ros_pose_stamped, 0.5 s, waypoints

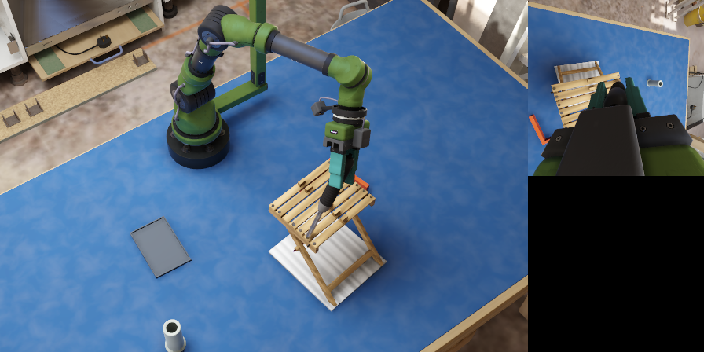R 495 68 353, 45 -40 -80, 12 -86 50, 32. Camera 1139 -574 1605, -48 33 -81, 57 82 0
pose: {position: {x: 0.4949, y: 0.0682, z: 0.3532}, orientation: {x: 0.941, y: 0.119, z: 0.211, w: 0.237}}
gripper: {position: 0.0325}

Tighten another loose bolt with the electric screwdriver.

pose: {position: {x: 0.4940, y: 0.0598, z: 0.3714}, orientation: {x: 0.949, y: 0.114, z: 0.210, w: 0.207}}
gripper: {position: 0.0005}
